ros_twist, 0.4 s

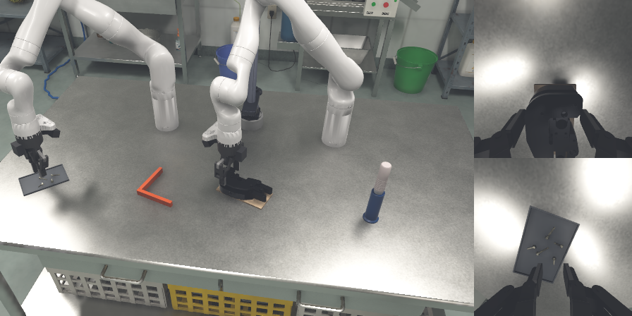R 460 -644 72, 6 -3 -100, 50 87 0, 32. L 381 -21 63, 0 0 -100, -93 38 0, 78. Camera 1390 158 978, -76 -12 -64, -15 99 0

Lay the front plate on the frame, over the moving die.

right_twist: {linear: {x: 0.000, y: 0.000, z: 0.000}, angular: {x: 0.00, y: 0.00, z: 0.00}}
right_gripper: {position: 0.032}
left_twist: {linear: {x: 0.002, y: 0.001, z: -0.023}, angular: {x: 0.00, y: 0.00, z: -0.02}}
left_gripper: {position: 0.069}
